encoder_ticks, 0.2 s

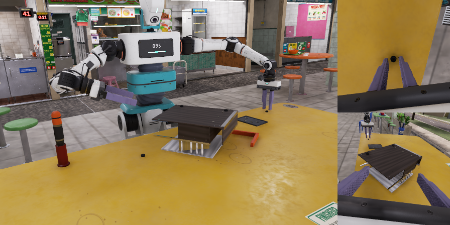R joints 28 60 -16 87 -52 79 -72, 489 -262 238, 20 91 -36, 98 -21 0, 128. L joints 85 89 -109 77 -85 67 -83, 340 635 28, 0 0 -100, -94 -34 0, 27. Torso joints 345. Base. Camera 1543 -577 500, -87 40 -29, 42 91 -4
2367,2731,1863,3037,1451,2943,1232,128,3019,3060,812,2921,1085,2814,1101,27,345,0,0,2048

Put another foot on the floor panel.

2367,2731,1863,3037,1451,2943,1232,128,3008,3052,806,2915,1092,2797,1101,27,345,0,0,2048
